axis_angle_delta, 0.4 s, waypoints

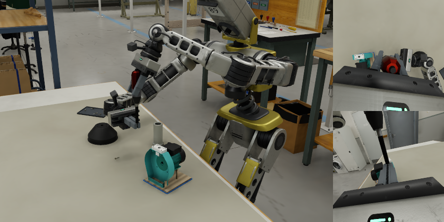R 538 -48 172, 17 98 3, 99 -17 0, 3. L 549 -43 306, 47 -12 -88, -26 -96 -1, 30. Base. Camera 1278 920 724, -62 -68 -38, -74 67 1

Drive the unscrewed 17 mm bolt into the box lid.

right position: -0.1 0.1 0.1; rotation: 0.89 0.19 0.42 0.2; gripper: 0.5
left position: 0.1 -0.1 0.3; rotation: 0.48 0.46 -0.74 0.2; gripper: 0.0
base: 0.0 0.0 0.0
